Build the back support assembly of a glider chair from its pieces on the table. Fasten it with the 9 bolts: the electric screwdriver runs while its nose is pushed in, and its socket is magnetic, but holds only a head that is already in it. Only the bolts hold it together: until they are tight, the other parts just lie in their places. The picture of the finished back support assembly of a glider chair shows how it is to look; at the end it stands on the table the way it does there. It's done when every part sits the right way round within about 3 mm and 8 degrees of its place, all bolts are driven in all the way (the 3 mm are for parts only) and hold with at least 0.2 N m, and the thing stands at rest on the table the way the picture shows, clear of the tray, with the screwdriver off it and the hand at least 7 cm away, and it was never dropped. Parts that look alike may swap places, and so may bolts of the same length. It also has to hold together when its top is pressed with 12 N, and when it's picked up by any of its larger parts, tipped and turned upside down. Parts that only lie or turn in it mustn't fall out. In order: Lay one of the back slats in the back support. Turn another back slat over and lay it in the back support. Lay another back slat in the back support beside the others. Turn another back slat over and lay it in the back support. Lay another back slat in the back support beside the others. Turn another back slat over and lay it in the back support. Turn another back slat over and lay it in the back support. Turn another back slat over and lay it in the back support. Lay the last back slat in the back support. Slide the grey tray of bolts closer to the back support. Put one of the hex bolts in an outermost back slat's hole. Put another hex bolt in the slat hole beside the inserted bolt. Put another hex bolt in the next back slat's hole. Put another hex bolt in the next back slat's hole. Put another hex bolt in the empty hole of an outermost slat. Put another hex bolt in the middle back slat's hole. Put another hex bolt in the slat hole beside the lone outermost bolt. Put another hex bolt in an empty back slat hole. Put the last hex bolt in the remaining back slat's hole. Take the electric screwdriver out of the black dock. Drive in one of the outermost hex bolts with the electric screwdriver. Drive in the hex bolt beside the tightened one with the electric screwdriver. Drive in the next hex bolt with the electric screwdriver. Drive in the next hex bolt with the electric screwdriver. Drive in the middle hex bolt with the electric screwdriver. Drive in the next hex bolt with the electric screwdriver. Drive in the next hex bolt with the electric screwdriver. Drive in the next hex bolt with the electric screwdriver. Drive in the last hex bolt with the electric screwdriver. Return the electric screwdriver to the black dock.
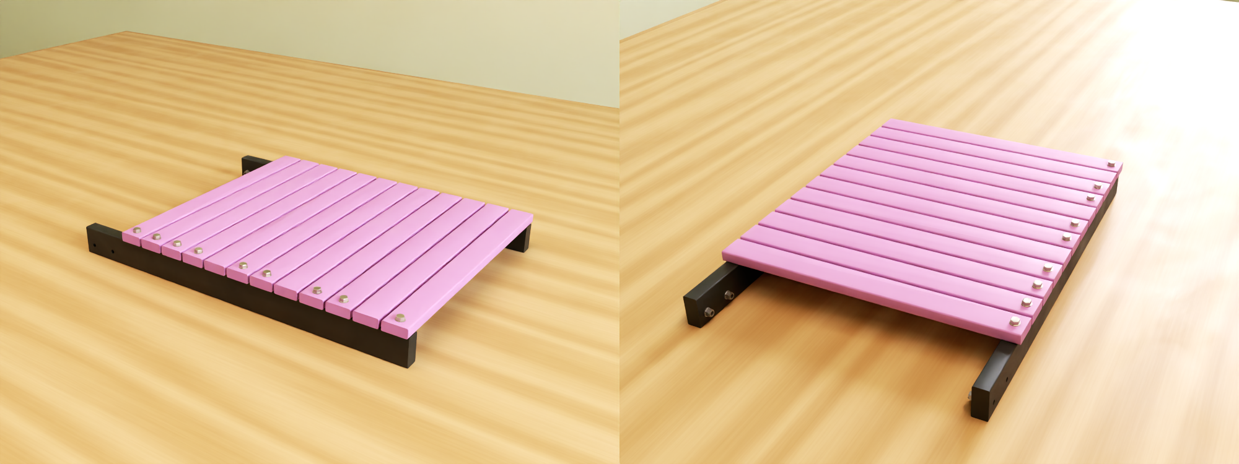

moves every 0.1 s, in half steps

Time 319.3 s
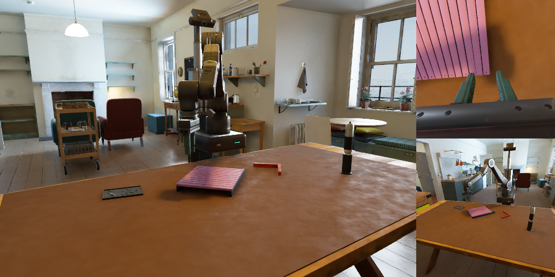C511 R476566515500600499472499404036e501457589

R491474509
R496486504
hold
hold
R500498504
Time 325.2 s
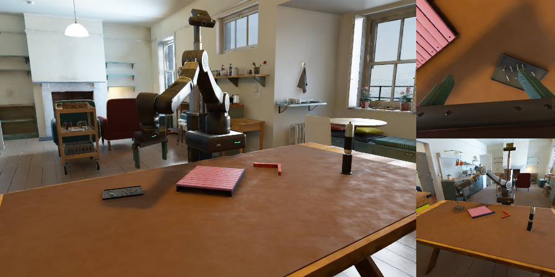C511 R437578514497599517425509435110e481477578

R399534494507544512500
R403534492505542512500
R413532493501536512500
R428524496499530510500
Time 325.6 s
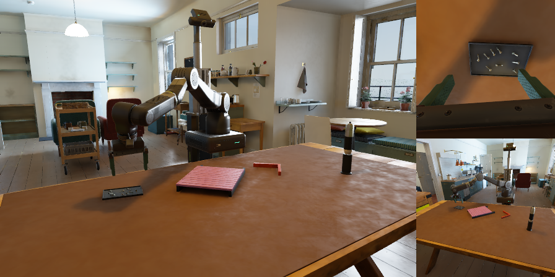C511 R417585512494598521408503460110e470496573

R448514497498522508500
R466510498498512506500
R482506501498506504500
hold
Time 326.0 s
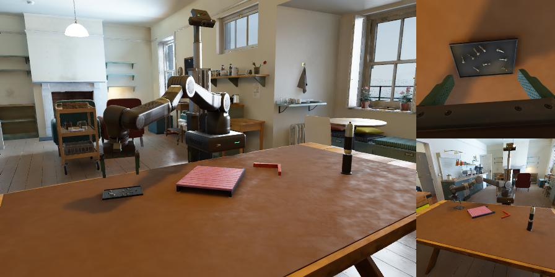C511 R411587511493598521405500468110e466505572

hold
hold
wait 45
R500500502498504500500
R500502504498512502500
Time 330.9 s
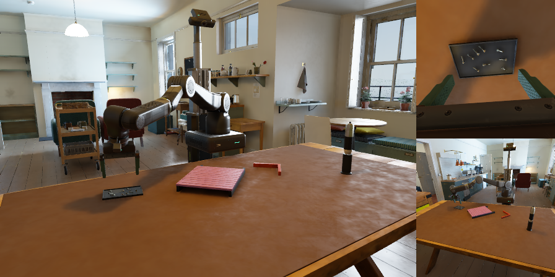C511 R411588511493598520405499469110e466505573

R500506506496524502500
R500508506492540504500
R500510506488552507500
R500510506488560507500
